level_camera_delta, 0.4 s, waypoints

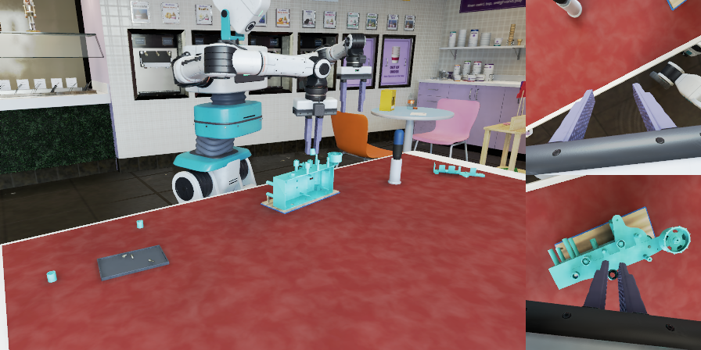R 157 287 1192, -2 99 11, 98 0 21, 16. L 360 203 1545, 0 100 0, -97 0 -25, 66. Base. Camera 462, 0 30 95, 100 1 0

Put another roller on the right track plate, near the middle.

R518510514498500499484 L500500500500500500500 B500500500
